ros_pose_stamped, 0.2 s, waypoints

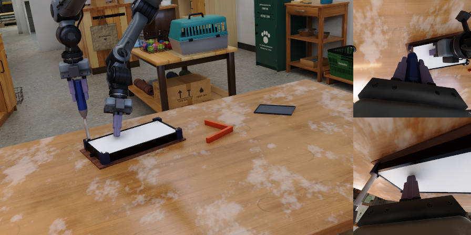R 395 -47 51, 16 51 -84, -96 -13 -27, 0. L 497 -50 200, -1 1 -100, -100 -4 1, 30. Base. Camera 303 1313 583, -9 -93 -35, -99 13 -10
right_pose: {position: {x: 0.3953, y: -0.0466, z: 0.0511}, orientation: {x: -0.745, y: 0.605, z: 0.101, w: 0.260}}
right_gripper: {position: 0.0000}
left_pose: {position: {x: 0.4971, y: -0.0500, z: 0.2000}, orientation: {x: 0.720, y: -0.694, z: -0.006, w: 0.000}}
left_gripper: {position: 0.0297}
base: {forward: 0.0000, left: 0.0000, turn_left: 0.000}

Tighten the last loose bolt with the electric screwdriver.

right_pose: {position: {x: 0.3952, y: -0.0474, z: 0.0500}, orientation: {x: -0.745, y: 0.606, z: 0.100, w: 0.260}}
right_gripper: {position: 0.0001}
left_pose: {position: {x: 0.4966, y: -0.0499, z: 0.1964}, orientation: {x: 0.719, y: -0.695, z: -0.004, w: -0.001}}
left_gripper: {position: 0.0000}
